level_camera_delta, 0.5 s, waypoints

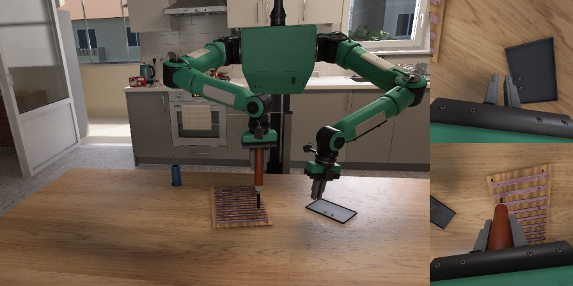R 131 417 981, 0 100 0, -100 0 -4, 29. L 331 535 978, -17 99 -3, 95 17 26, 10. Base. Camera 606, -1 32 95, 100 4 0

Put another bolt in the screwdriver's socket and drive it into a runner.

R500498500500500500471 L546534466497565481501 B500500500
